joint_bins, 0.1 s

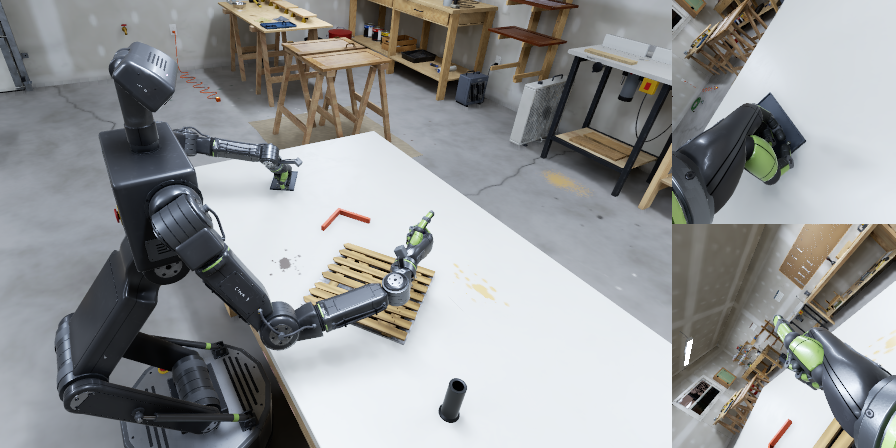R joints 26 24 3 73 113 -47 4, 619 -249 235, 25 96 11, 95 -27 14, 0, tips 68 93 79, 22 37 69, 6 32 58, -11 29 56, -27 37 69. L joints 40 53 -54 87 26 -73 85, 536 409 2, 3 -3 -100, -66 -75 0, 0, tips 18 -37 107, 18 -58 108, 7 -43 74, -10 -40 66, -22 -39 60. Torso joints 396. Base. Camera -56 -1004 942, 41 70 -59, 88 -48 4

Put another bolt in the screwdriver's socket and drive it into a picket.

128 128 128 128 128 128 128 1 128 128 128 128 128 128 128 128 128 128 128 128 128 128 128 129 128 128 126 128 129 127 1 128 128 128 128 128 128 128 128 128 128 128 128 128 128 128 128 128 128 128
